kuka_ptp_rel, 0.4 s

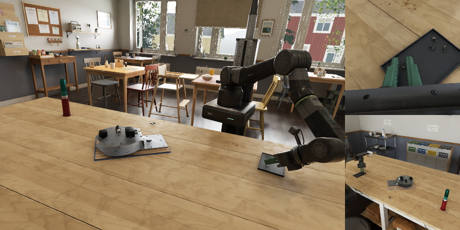R joints -48 80 44 -9 106 -10, 484 327 794, -39 -67 -63, -86 51 0, 12. Torso joints 463. Base. Camera 1309 374 1227, -80 -50 -34, -55 84 5

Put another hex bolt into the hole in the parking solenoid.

PTP_REL {A1 -0.07, A2 0.41, A3 -0.15, A4 0.06, A5 -0.25, A6 0.10}
